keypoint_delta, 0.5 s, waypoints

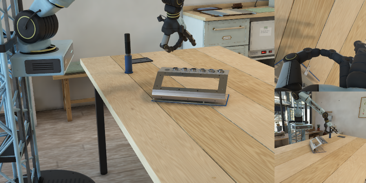R 164 415 1947, 3 94 33, 79 -22 57, 0, tips 0 -12 157, 30 111 167, 0 9 159, -30 110 168. Camera 579, -1 31 95, 100 3 0

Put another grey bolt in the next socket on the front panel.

R560510322501500501500500503t500500499i500501500m500498499r500499500
